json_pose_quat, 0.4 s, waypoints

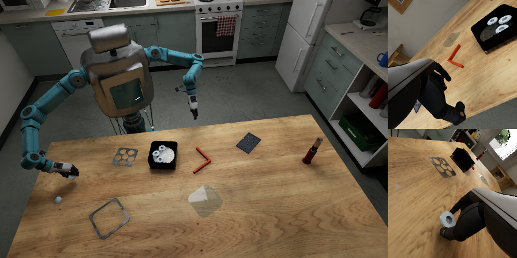R 439 -485 814, 1 3 -100, 42 91 3, 24, tips 15 20 124, 15 73 126, 6 44 69. L 479 290 897, 0 0 -100, -97 26 0, 38, tips 15 -11 114, 15 -83 115, 6 -44 74. Base. Camera 1358 -223 1902, -58 34 -75, 53 85 -3
{"right": {"position": [0.439, -0.485, 0.814], "rotation": [0.003, 0.216, 0.976, 0.015], "gripper": 0.024, "thumb": [0.015, 0.020, 0.124], "index": [0.015, 0.073, 0.126], "middle": [0.006, 0.044, 0.069]}, "left": {"position": [0.479, 0.290, 0.897], "rotation": [0.000, 0.607, -0.794, -0.003], "gripper": 0.038, "thumb": [0.015, -0.011, 0.114], "index": [0.015, -0.083, 0.115], "middle": [0.006, -0.044, 0.074]}, "base": [0.000, 0.000, 0.000]}

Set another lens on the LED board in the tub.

{"right": {"position": [0.437, -0.484, 0.857], "rotation": [0.002, 0.216, 0.976, 0.016], "gripper": 0.009, "thumb": [0.015, 0.024, 0.124], "index": [0.015, 0.070, 0.125]}, "left": {"thumb": [0.015, -0.010, 0.114]}}
